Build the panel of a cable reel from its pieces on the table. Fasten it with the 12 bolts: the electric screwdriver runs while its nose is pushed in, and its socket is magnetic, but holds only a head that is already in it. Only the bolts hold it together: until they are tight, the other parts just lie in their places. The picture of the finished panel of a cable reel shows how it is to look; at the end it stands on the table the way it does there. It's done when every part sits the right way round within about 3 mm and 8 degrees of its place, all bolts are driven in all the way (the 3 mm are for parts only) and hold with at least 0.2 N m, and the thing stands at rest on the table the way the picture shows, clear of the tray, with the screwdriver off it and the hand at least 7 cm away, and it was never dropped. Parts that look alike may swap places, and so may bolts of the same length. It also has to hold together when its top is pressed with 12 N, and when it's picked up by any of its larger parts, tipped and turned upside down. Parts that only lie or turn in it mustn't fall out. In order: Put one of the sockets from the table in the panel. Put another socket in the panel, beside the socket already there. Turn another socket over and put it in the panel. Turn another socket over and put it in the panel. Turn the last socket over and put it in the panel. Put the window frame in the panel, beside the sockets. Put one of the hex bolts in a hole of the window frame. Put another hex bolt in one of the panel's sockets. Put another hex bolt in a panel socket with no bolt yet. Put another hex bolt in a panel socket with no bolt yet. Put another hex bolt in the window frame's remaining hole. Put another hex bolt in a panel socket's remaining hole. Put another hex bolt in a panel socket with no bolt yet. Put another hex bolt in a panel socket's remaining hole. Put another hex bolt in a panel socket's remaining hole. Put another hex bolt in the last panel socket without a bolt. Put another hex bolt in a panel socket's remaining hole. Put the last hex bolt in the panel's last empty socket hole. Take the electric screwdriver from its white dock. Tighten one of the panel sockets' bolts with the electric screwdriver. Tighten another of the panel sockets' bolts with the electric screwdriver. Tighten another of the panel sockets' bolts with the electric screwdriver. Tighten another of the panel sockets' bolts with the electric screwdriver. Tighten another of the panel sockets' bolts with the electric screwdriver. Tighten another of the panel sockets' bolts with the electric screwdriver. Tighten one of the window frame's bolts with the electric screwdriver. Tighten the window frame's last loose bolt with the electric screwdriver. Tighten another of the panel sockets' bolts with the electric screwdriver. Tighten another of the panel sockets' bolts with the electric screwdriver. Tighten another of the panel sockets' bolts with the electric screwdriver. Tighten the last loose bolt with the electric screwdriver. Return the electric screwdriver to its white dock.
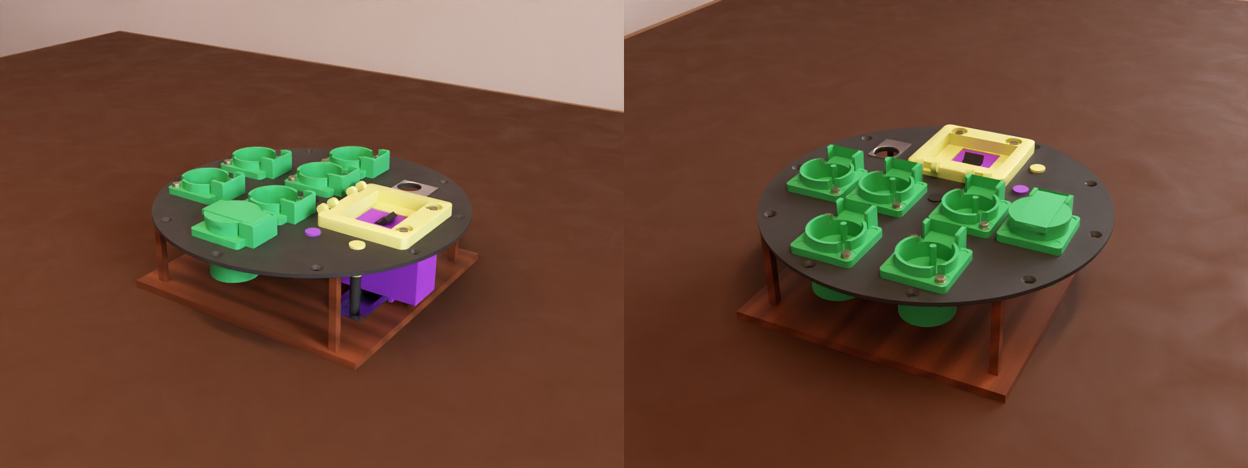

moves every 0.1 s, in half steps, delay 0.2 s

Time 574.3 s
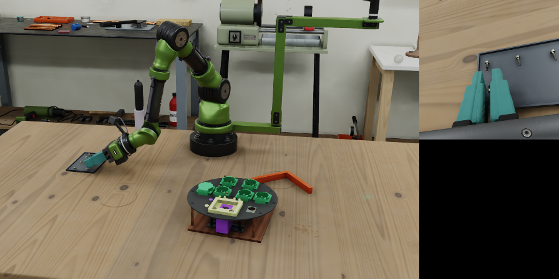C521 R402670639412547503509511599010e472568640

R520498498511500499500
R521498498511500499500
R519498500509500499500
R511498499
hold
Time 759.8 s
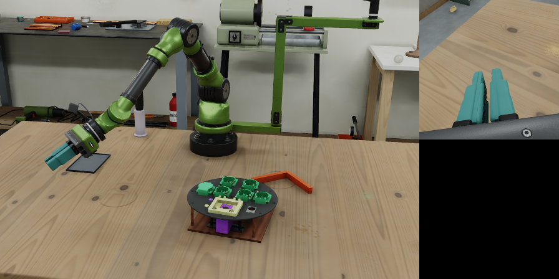C521 R392643573426550456448498585010e479566639

R482526603503510471500
R497524604503510471500
R510522602500512473500
R521522599500512473500
R528522597500514473500
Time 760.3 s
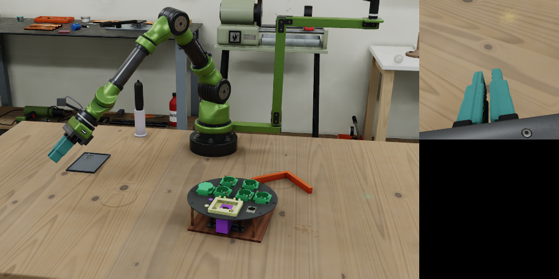C521 R387650601437569464457508590010e472560652

R534520597500516473500
R541516595498516472500
R544514594498518472500
R544514594500522473500
R538514592504526474500
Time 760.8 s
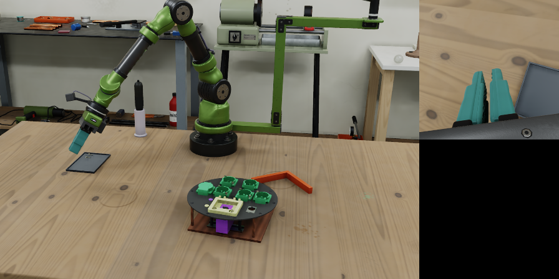C521 R396655627452583471473518595010e475554664

R529516593508528473500e513496500
R511522590515528478500
R489532589521526481500
R475540572522520484500
R472546550519512487500
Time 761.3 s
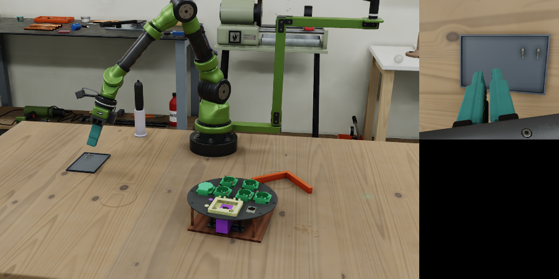C521 R403660652467593487501514599010e479552665

R478544529513506492500
R488538511508502494500
R494524500505500497500
R498510499
hold
